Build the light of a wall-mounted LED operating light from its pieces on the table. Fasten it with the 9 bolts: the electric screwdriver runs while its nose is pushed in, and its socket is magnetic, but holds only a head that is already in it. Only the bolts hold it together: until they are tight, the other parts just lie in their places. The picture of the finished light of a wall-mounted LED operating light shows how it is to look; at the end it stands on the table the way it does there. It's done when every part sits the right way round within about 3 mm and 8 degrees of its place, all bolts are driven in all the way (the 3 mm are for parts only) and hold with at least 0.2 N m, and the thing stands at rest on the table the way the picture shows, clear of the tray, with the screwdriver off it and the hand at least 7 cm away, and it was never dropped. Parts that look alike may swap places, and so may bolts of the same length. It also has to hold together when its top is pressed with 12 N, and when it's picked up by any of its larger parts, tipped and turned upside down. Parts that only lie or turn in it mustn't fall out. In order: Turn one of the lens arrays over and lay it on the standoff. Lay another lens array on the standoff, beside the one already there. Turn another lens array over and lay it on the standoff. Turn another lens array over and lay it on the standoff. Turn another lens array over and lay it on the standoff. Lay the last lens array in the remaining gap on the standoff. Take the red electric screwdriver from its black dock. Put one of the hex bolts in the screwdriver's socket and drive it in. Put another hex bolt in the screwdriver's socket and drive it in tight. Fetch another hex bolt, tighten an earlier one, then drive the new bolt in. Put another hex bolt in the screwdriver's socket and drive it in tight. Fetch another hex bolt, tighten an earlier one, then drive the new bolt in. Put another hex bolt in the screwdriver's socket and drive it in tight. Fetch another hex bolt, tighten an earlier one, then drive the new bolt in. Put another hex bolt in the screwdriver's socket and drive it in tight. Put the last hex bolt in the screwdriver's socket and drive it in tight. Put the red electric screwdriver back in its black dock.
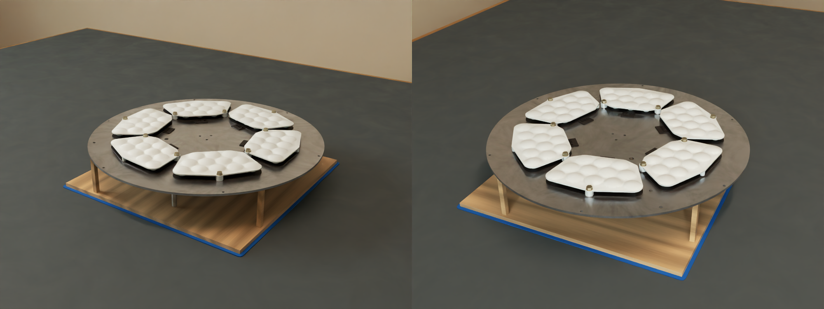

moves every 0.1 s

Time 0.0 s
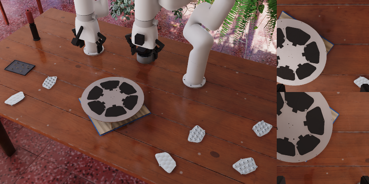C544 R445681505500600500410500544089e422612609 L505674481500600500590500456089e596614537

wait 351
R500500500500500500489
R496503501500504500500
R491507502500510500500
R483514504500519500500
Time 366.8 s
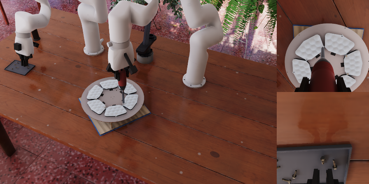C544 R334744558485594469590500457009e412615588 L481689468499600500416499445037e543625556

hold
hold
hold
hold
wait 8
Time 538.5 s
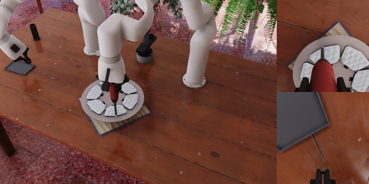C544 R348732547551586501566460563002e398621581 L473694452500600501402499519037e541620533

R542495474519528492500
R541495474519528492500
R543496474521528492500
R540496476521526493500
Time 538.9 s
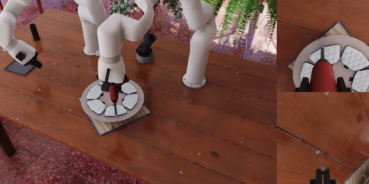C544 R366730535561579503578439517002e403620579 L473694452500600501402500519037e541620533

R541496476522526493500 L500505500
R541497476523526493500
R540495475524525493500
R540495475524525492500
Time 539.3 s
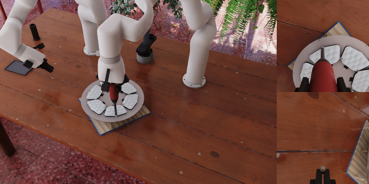C544 R384729525570571504568435467002e406619576 L473694452500600501402500519037e541620533

R539494475525524493500
R540496476526523493500
R539497476526522493500
R539497476527522493500 L500505500
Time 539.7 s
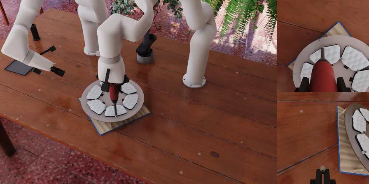C544 R399727516577563505547448428002e408620572 L473694452500600501402500519037e541620533

R540497476528521494500
R540498477528520494500
R538497478527518494500
R533496480524515494500e508505488
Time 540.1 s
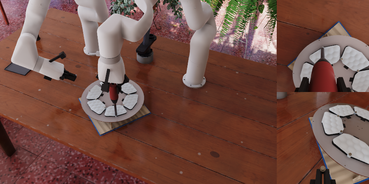C544 R418726505585553506516485402002e411622567 L473694452500600501402500519037e541620533

R524496484518511496500
R517498490512507497500 L500505501
R507499495505504499500
hold
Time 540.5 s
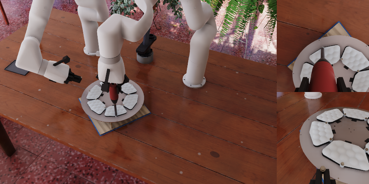C544 R424725501587549506507500400002e413623564 L473694452500600501402500519037e541620533

R501500500500500500500
hold
L501505501
R499500500
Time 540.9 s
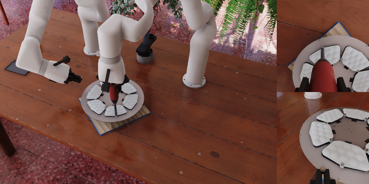C544 R424725501587549506507500400002e413623565 L473695452500600500402499519037e541620534

hold
hold
L500504500
hold
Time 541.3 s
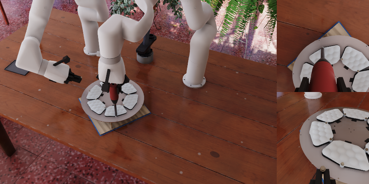C544 R424725501587549506507500400002e413623564 L473695452500600501402499519037e541620533

hold
L500505500
hold
hold
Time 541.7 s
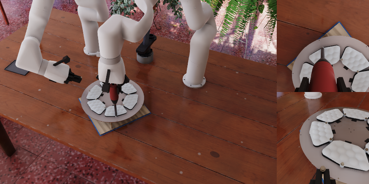C544 R424725501587549506507500400002e413623564 L473695452499600501402499518037e541620533

hold
hold
L500501500
L500498501
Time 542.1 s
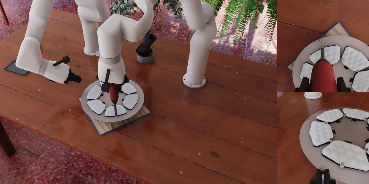C544 R424725501587549506507500400002e413623564 L473694452500600501402500519037e541620533

L500494501
L500492500
L500487500
L500484500
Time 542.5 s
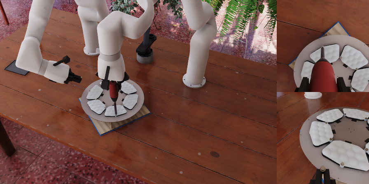C544 R424725501587549506507500400002e413623564 L473690452500600500402500519037e542619533

L500488501
L499491501
L500494500
hold
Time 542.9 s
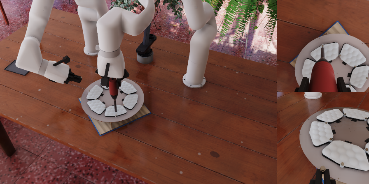C544 R424725501587549506507500400002e413623564 L473688453500600500402500519037e543619533

hold
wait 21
L500496500
L500489501
L496479504500499500500
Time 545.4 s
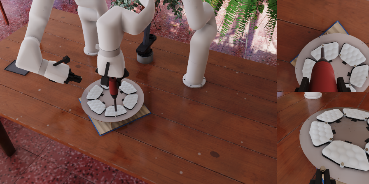C544 R424725501587549506507500400002e413623564 L473687453500600501402500519037e543619533

L488469511500496500500e497502503
L480468520500493500500
L474474528500491500500
L471482533500489500500
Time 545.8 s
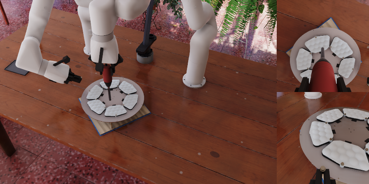C544 R424725501587549506507500400002e413623564 L467675459499600500401499512037e542620534

L469488536500489500500
L468493536500488499500
L469498534500488500500e483512511
L468499535500488500500
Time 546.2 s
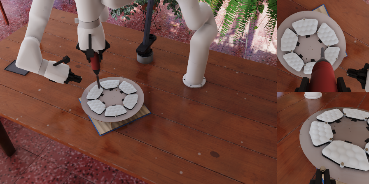C544 R424725501587549506507500400002e413623564 L452671476500600500400500492037e536624539

L467499536500488500500
L467498536500487500500
L468500535500487500500
L469500534500489501500
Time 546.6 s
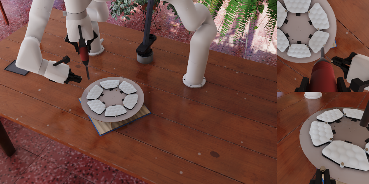C544 R424725501587549506507500400002e413623565 L438671491500600500404500473037e528630541

L473502530500490501500
L478502523500492501500
L486504514500495500500
L494504507
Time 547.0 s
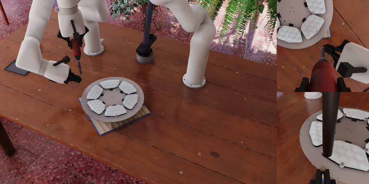C544 R424725501587549506507500400002e413623565 L429672501499600499407499463037e523634541

L498501502
hold
hold
L501499500500499500500
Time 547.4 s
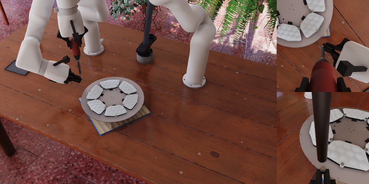C544 R424725501587549506507500400002e413623565 L428673502499600500407499462037e523635541

hold
hold
hold
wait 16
L500500500
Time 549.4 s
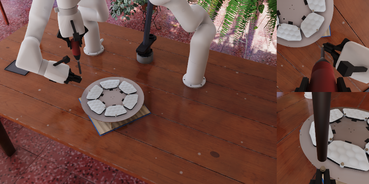C544 R424725501587549506507500400002e413623564 L428673502499600500408499461037e523634542

L500504499500499500500
L500507499500498500500
L499508500e499503506
L499506501
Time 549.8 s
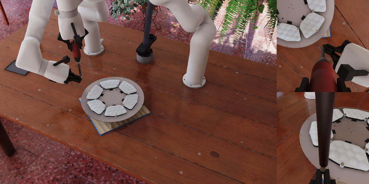C544 R424725501587549506507500400002e413623565 L428676502499600500409499460037e523635543

L500505501
R500499500 L501503499
L500502500
L499501501
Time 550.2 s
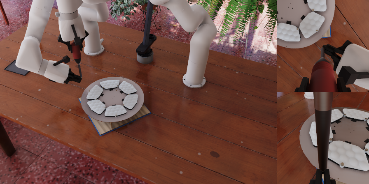C544 R424725501587549506507500400002e413623565 L428678502499600500409499460037e523635544

L500501501
hold
L500500500
hold
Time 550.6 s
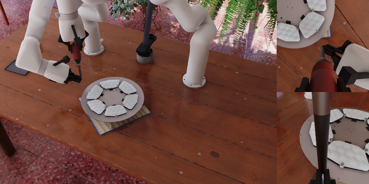C544 R424725501587549506507500400002e413623565 L428678502499600499408499460037e523635544

L500501500
L500501500
hold
L501500500
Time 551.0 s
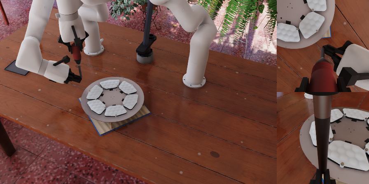C544 R424725501587549506507500400002e413623565 L428679502499600499408499460037e523635545

hold
hold
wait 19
R500500500500500500514
R500500500500500500505
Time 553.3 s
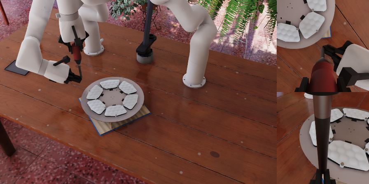C544 R424725501587549506507500400002e413623565 L428679502499600499408499460037e524635545

hold
hold
hold
hold
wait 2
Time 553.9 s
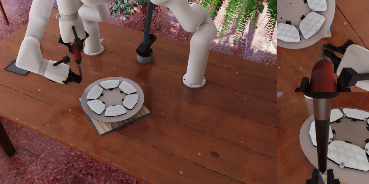C544 R424725501587549506507500400011e413623565 L428679502499600500408499460037e524635545

R496500500 L504498499
R487500499 L511496499
R480491503499505500540 L522495495
R478476510498514499540 L534498488
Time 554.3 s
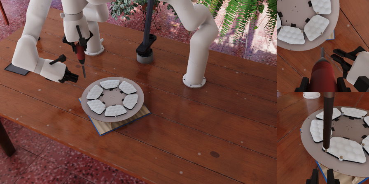C544 R418722502587549501501499400014e411623565 L435678501499600499408499460037e528632547

R481463516498521498540 L543501481e531480512
R486459520498524497540 L547504477
R491456521497525494535 L548504481
R491455521496524492500 L550505486
